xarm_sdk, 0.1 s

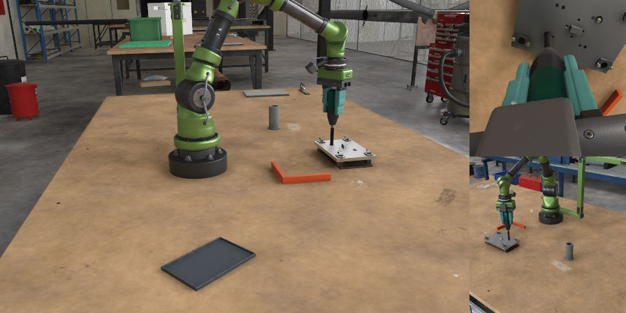R 418 38 906, 1 0 -100, 50 -87 0, 34. Camera -70 -1216 1199, 14 94 -32, 99 -15 -2
arm.set_servo_cartesian([418.0, 38.5, 906.0, 180.0, -0.6, 30.0])
arm.set_gripper_position(311)

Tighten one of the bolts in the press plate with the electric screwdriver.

arm.set_servo_cartesian([416.7, 38.1, 904.0, 180.0, -0.5, 30.0])
arm.set_gripper_position(0)
